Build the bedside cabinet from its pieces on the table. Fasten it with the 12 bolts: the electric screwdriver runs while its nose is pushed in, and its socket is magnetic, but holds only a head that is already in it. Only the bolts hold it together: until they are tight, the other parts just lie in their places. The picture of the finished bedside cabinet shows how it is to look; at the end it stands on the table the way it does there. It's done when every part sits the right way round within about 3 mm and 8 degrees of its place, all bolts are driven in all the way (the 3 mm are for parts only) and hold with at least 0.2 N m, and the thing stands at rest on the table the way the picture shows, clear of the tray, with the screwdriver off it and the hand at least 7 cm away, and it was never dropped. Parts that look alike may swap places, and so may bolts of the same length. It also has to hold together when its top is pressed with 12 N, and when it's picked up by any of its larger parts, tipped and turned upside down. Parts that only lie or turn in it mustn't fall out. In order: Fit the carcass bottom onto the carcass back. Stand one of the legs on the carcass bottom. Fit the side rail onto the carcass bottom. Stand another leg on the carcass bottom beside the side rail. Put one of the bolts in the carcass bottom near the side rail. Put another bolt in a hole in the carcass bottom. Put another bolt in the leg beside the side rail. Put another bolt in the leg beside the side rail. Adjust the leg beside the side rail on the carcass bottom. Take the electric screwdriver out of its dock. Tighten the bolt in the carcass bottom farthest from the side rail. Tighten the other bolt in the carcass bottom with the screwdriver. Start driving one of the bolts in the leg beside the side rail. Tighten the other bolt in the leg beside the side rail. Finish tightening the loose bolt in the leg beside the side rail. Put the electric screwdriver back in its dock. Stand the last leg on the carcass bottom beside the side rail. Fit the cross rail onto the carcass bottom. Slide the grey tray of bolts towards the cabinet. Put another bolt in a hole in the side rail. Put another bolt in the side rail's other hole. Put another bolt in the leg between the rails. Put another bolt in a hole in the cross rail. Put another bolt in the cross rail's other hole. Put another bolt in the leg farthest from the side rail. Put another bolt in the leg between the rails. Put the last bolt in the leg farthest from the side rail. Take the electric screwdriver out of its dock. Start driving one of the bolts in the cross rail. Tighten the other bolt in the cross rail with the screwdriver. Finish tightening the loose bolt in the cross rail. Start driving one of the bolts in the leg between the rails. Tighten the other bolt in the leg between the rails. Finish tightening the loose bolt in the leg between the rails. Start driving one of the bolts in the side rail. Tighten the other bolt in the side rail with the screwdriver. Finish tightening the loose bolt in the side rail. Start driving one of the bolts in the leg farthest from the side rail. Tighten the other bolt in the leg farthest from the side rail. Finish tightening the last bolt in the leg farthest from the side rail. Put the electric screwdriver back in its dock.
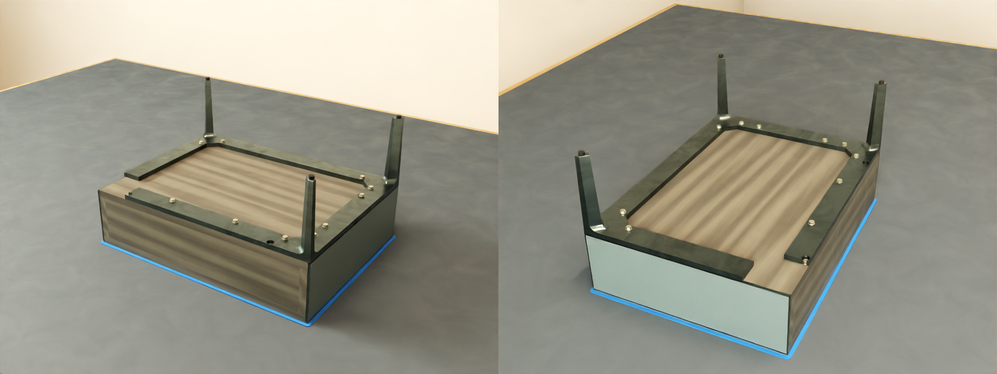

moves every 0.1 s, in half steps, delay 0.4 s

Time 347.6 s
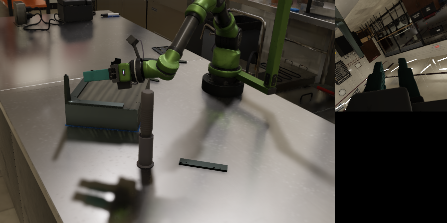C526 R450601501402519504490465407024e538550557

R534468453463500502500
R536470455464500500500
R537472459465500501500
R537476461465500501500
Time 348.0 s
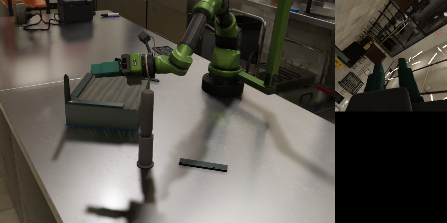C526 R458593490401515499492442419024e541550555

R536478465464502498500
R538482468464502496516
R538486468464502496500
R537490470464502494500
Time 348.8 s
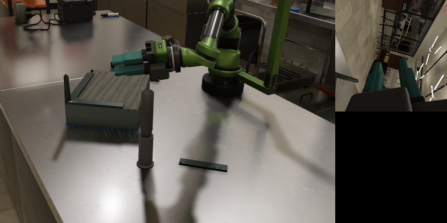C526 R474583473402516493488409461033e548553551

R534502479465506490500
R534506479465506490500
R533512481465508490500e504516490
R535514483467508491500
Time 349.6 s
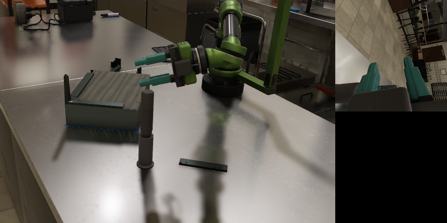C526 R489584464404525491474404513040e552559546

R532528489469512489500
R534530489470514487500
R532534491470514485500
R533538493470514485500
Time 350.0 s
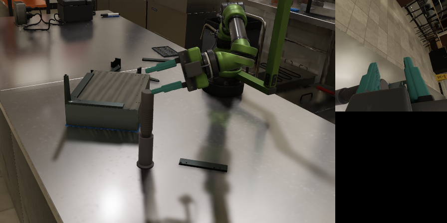C526 R496588461406531491467413538040e554562544

R535540496472516487500
R537540496472518487500
R537542498472520487500
R538544500474520488500
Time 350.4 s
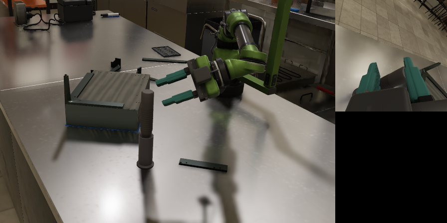C526 R503595459408539492464428560040e557567541

R540548502474520488500
R542550505474520488500
R544554505476522488500
R545556507476524488500
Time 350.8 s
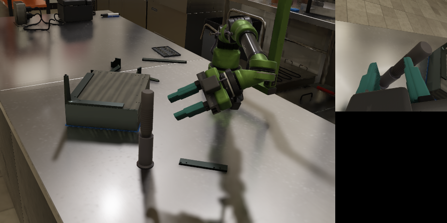C526 R511604458412547496468446578040e560572538

R551558510475526490500
R555560513477526490500
R559562513477526492500
R562562516477528494500
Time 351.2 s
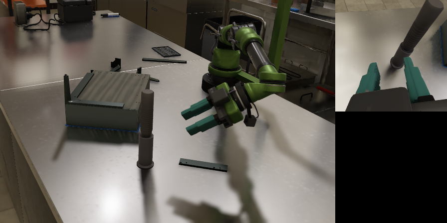C526 R520615459416554500478465591040e563577537

R566564521479528495500
R565562523481528495500
R559554522484524497500
R550544518488520498500e514532498
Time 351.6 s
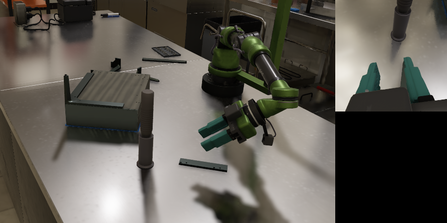C526 R532628462420560506494483598040e568583535

R536530514492514499500
R521518509494510499500
R512506504
hold
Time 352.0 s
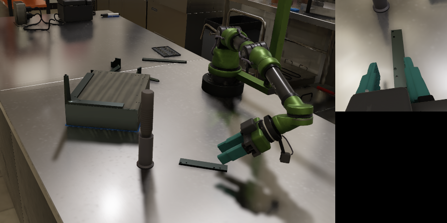C526 R544639466423563512512495599040e574590535

R500500500
hold
hold
hold
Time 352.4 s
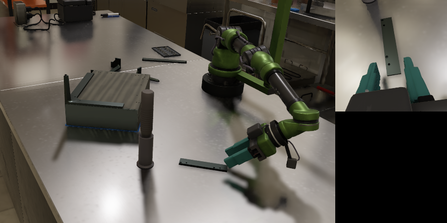C526 R550644468425565515519500598040e576594535

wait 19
R500502500
R496504499
R492508501
R487512504
R483516505
R481518505
R481516503
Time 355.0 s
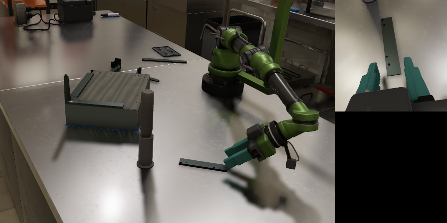C526 R549644468425564515519500598040e576594535

R486512502
R489508502
R494504501
R496502499
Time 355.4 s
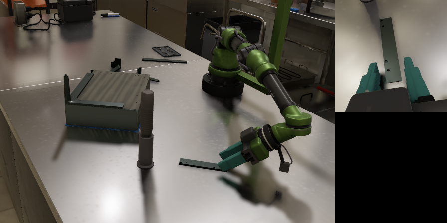C526 R546648469425564515519500598040e572592534

R498502500
hold
R500500500500500502460
hold
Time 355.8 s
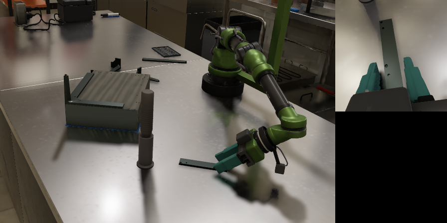C526 R544649469425565515519500598040e570591534

R500500500500500500500
hold
hold
hold
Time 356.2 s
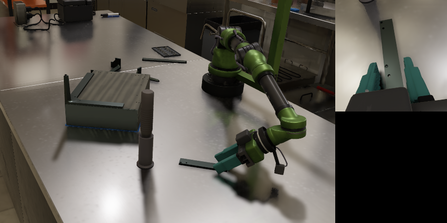C526 R543649469425564515519500598040e570592534

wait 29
R500498500
R500492500e490494500
R500484502500500498500
R497474504501502496500
R494462509503504492500
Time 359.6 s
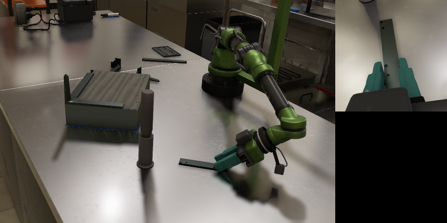C526 R543649469425564515519500598025e570592534

R489448518506506487500
R481438527509508479500
R474432534511510471500
R471428540511510467500
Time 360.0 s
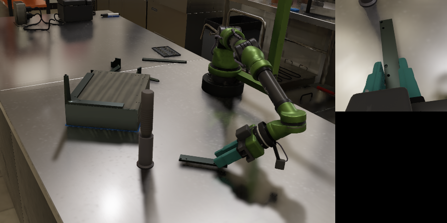C526 R543645470426566516520499598025e568589534

R469428544511508467500
R468430548511508467500
R467432551510506465500
R467434555510504465500
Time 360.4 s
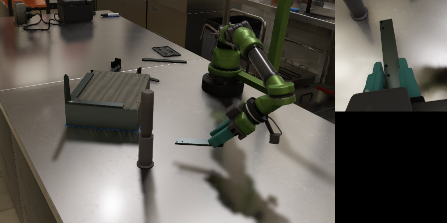C526 R538632476440576524524489596025e561577537

R464438557508502465500e446452546
R462444559508500465500
R458448562506498464500
R457456564503498466500
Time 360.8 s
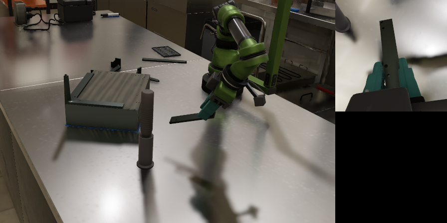C526 R531616486462587532524475594025e550563544

R455466566503498466500
R455476566502498464500
R451486565500500464500e447486552
R449494565498500465500
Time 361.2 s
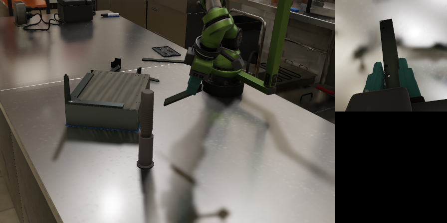C526 R523605499485592536515466593025e539553554

R449502565495500467500
R451510565493500467500
R453520565493502467500
R455526564491504466500
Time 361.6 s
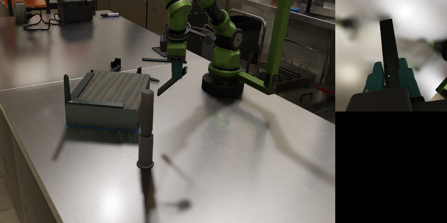C526 R513600513510593537505463593025e528547566

R460530560489504468500e451518555
R464534557487506468500
R468540558485508469500
R471540556484510471500
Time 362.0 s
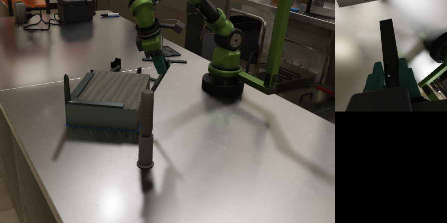C526 R503602526530590532497467594025e518547577

R475540553484510471500
R480540547482512473500
R483538542482514475500
R486534534483514477500
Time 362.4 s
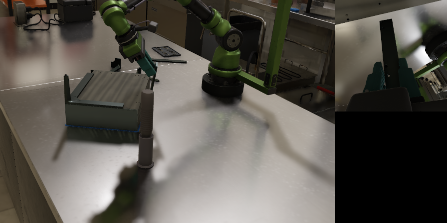C526 R494611540555581520495479598025e508551589

R489530529485512479500
R493524521488510484500
R496516514491506491500
R497508508
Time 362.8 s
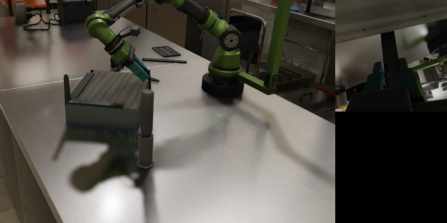C526 R490619549571570504502492600025e501557601

R500502502498502498500
R500500500
R500500500500500500500
hold
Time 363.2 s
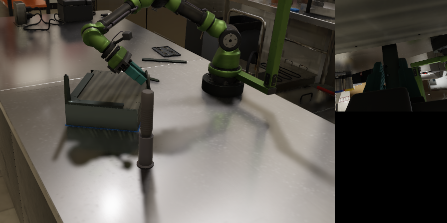C526 R489624553578562494507500600025e497562607

hold
hold
hold
hold
hold
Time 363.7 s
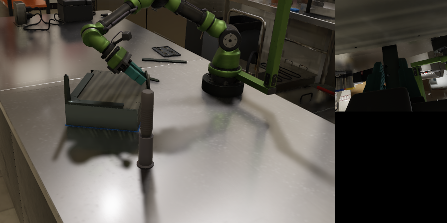C526 R489624554578562494508500600025e497562608

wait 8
R498502500
R494504501
R492508501498498500500
R492512501
R494512501
R494510501
R496508499
hold
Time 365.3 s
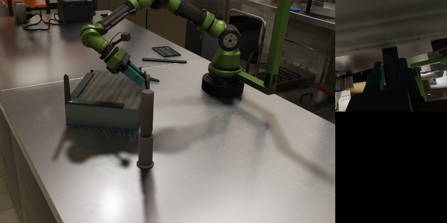C526 R487625554578562494507501600025e496563607

R500502500
hold
R500500502500498500500
hold
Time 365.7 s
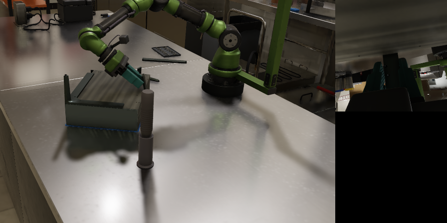C526 R486627554578562494507501600025e495565606

R500500500
hold
hold
R500500500500500500515
R500500500500500500512
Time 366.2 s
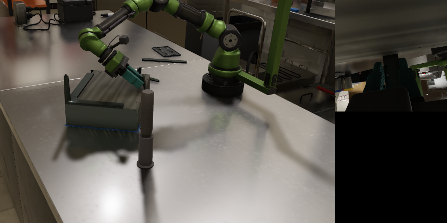C526 R486627554578562495506501600025e495565606

hold
hold
hold
hold
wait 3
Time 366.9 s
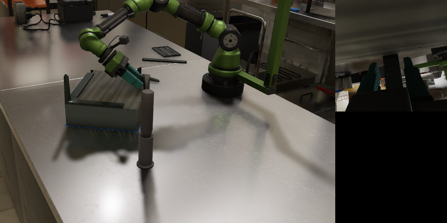C526 R486627554578562495506501600040e495565606

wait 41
R498498500
R494494499
R488488500
R477480502
R471472501501500504500
R468466499503500509500
R470464495506500513500
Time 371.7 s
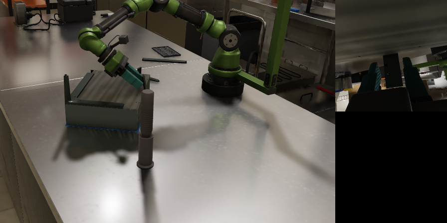C526 R486627554578562495506501600037e495565606

R479466491511500518500
R488470488514498525500
R494472485518498529500e523464485
R498474486519498531500
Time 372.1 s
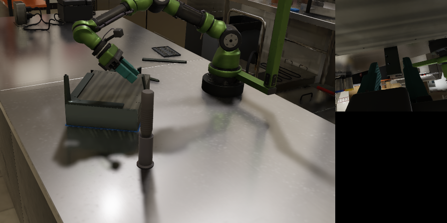C526 R480621554576564495506500600037e495565603

R503474484517500533500
R505474483517500533500
R507474481517500533500
R509474481517500533500
